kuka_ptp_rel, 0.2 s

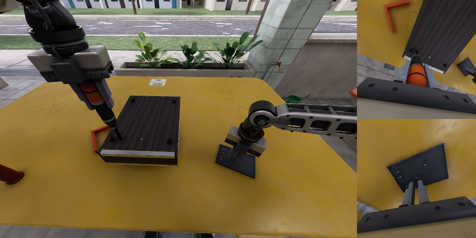R joints 84 59 -104 120 -96 74 94, 344 -216 43, -9 6 -99, -54 -84 0, 11. L joints 116 52 -91 116 -67 100 -105, 360 196 290, 0 0 -100, 16 -99 0, 34. Torso joints 358. Base. Head 0 45. Camera 121 0 473, 71 0 -71, 0 -100 0

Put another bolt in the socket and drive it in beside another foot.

R: PTP_REL {A1 -0.33, A2 -0.80, A3 -0.37, A4 -0.60, A5 -0.35, A6 0.30, A7 -7.84}
L: PTP_REL {A1 -0.43, A2 0.19, A3 -0.26, A4 0.43, A5 -0.49, A6 -0.49, A7 0.06}
L: GRIP(23.8)
SET_torso({t1 4.3})
